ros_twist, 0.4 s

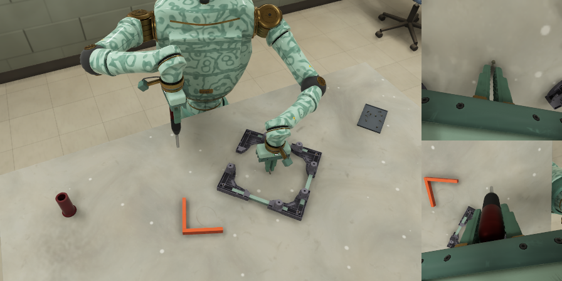R 522 -119 282, 0 0 -100, -96 -29 0, 32. L 557 210 22, 0 0 -100, 12 -99 0, 7. Base. Camera 1340 -66 1086, -66 5 -75, 7 100 0

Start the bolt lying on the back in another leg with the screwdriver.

right_twist: {linear: {x: 0.000, y: 0.000, z: 0.000}, angular: {x: 0.00, y: 0.00, z: 0.00}}
right_gripper: {position: 0.000}
left_twist: {linear: {x: 0.002, y: 0.000, z: -0.020}, angular: {x: 0.00, y: 0.00, z: 0.00}}
left_gripper: {position: 0.009}
cmd_vel: {linear: {x: 0.000, y: 0.000}, angular: {z: 0.000}}
